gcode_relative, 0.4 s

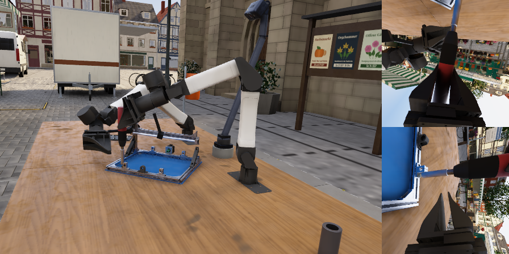R 527 66 83, 7 95 -31, 3 31 95, 13. L 484 89 180, 81 -40 -43, 45 89 0, 31. Camera 655 1112 408, -39 -90 -21, -92 39 5

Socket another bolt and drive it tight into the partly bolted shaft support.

T2 G91 G1 X1.1 Y-0.6 Z17.7 A0.0 B0.0 C0.0 S21.1
